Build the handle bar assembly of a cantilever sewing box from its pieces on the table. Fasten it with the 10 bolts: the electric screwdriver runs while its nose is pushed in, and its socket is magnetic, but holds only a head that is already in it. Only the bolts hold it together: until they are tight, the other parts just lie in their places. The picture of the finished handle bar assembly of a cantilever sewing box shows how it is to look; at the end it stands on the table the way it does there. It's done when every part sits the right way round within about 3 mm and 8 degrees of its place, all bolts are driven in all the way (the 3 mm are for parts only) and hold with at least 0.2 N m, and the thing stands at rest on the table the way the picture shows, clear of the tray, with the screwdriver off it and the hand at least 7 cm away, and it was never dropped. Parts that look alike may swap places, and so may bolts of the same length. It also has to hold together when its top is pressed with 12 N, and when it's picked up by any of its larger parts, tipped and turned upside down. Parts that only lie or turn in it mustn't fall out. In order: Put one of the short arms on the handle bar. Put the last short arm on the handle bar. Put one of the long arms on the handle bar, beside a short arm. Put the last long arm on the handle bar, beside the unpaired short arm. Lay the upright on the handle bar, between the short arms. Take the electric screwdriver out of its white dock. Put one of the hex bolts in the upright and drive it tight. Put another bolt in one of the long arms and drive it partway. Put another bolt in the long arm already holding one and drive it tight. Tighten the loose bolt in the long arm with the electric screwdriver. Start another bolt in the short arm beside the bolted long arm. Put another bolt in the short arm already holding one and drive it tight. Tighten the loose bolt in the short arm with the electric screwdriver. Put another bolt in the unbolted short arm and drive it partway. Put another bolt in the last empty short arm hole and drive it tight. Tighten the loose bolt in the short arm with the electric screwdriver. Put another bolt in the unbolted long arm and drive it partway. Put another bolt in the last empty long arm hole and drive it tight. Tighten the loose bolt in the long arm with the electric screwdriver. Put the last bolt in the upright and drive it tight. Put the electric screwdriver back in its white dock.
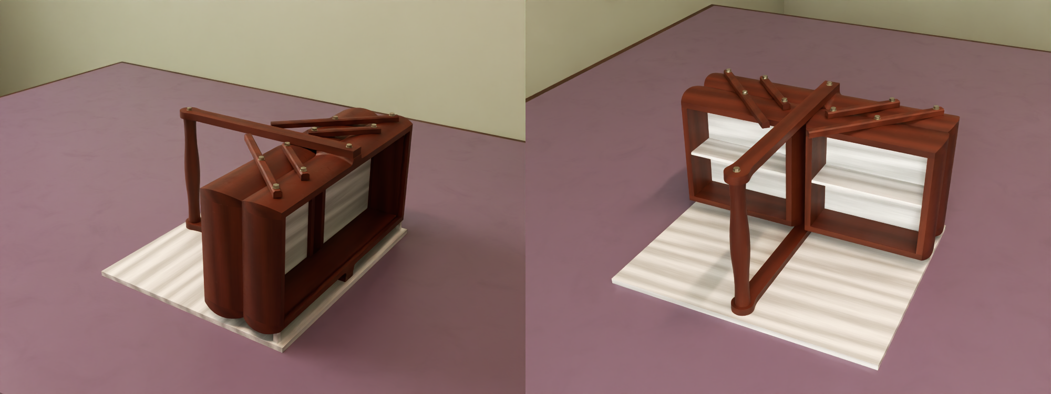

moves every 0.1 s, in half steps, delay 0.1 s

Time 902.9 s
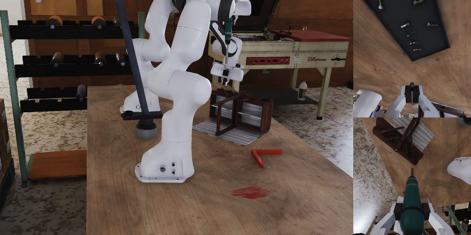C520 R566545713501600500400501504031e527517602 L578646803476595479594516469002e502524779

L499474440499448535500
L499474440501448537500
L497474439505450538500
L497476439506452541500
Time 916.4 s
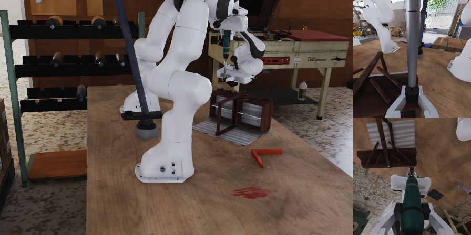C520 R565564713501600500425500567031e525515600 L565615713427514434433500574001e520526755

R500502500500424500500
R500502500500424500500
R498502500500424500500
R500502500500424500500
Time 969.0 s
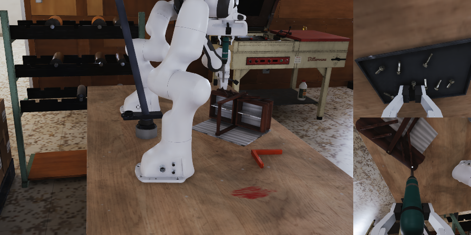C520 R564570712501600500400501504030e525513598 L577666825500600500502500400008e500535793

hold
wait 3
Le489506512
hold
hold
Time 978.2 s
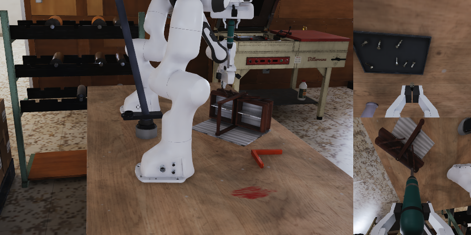C520 R567549699501600500400501503030e520508589 L578653811492600496527498404002e497525784

R501478488 L498474434498442526500
R499492496 L498472435499442529500
L500472436500444531500
L498474435502444532500
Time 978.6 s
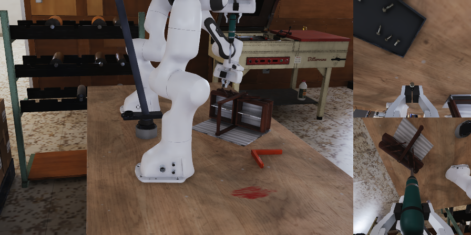C520 R567542695501600500400501504030e519508587 L578648797478597486565504424002e500522777

L498474434506446533500
L500474436508446533500
L502474436510448535500
L501474438510448535500
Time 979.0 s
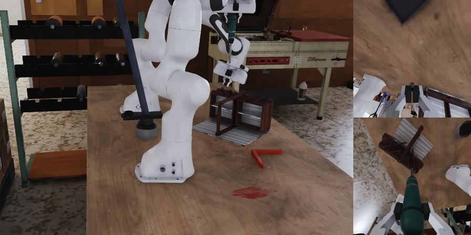C520 R567542695501600500400501504030e519508587 L577642783465591478587524457002e504521772

L500474436511450538500
L498474435513452538500
L498474434517454539500
L500474436519454540500
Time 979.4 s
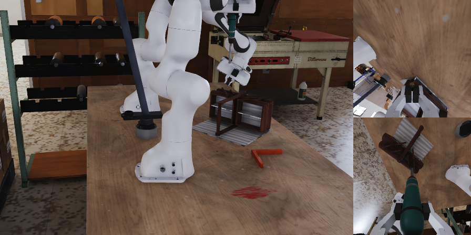C520 R567542695501600500400501504030e519508587 L577636768450581468585552499002e508521768

L499476438518456542500
L498478442520458542500
L499478440522460543500
L501476438524462543500
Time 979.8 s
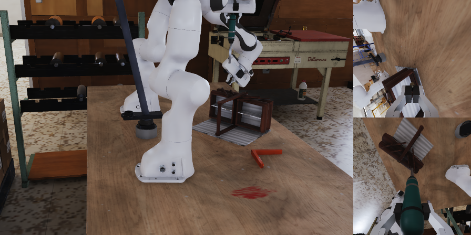C520 R567542695501600500400501504030e519508587 L576630755439569461560572534002e512523765

L501476438526464546500
L502474436526466546500
L500476436528468546500
L500476436529470547500
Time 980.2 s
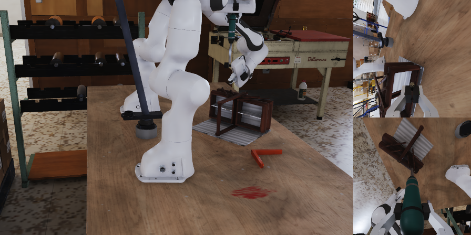C520 R567542695501600500400501504030e519508587 L576625742430556456522576561002e517526762

L499476438529472549500
L499474438529474549500
L499472438531476549500
L499472438533478550500
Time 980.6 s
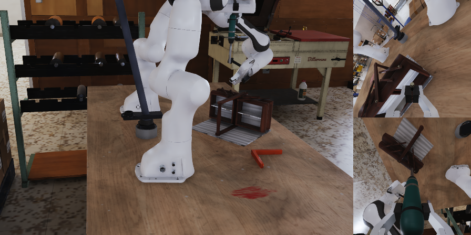C520 R567542695501600500400501504030e519508587 L576619728423541451483560578002e522529758

L501472438535482550500
L502472435535484550500
L498472425531486547500
L492474418529490542500
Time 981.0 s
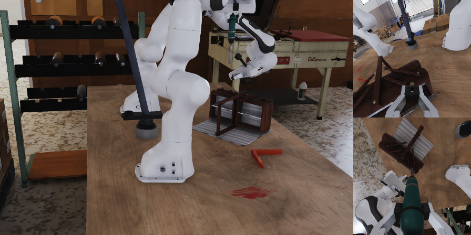C520 R567542695501600500400501504030e519508587 L576614717418527449457531585002e526532754

L479484420521492532500
L462502437510496517500
L459514459502498507500
L467516475
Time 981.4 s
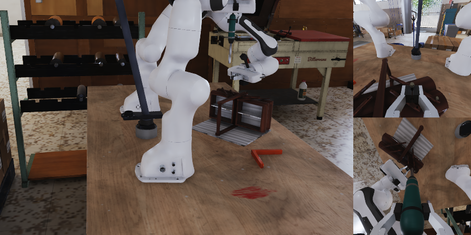C520 R567542695501600500400501504030e519508587 L573610700416514447447501585002e527532748

L480510489
R500498500
hold
L500500500
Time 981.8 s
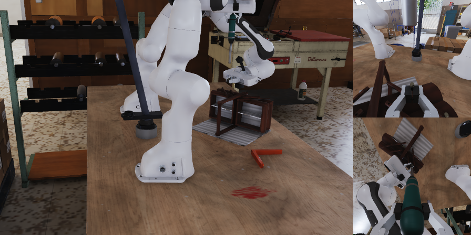C520 R567542695501600500400501504030e519508587 L567612695416513447446500584002e526530747

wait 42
R500504500
R500514500
R500532500
R501548502
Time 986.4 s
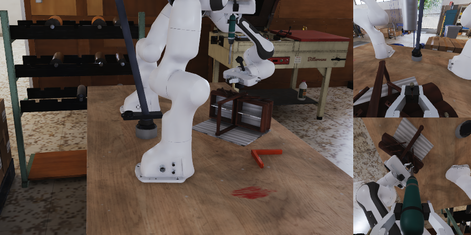C520 R567543695501600500400501504030e519507587 L567612695416513447447500584002e526530747

R500554502
R500552500
R500538500
R500524500
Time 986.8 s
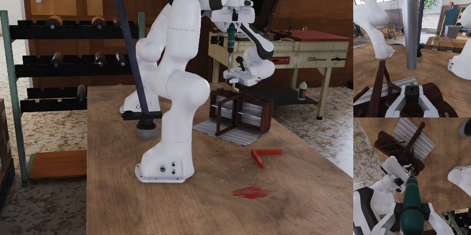C520 R567554696501600500400501504030e518507586 L567612695416513447447500584002e526530747

R500510500
hold
hold
hold
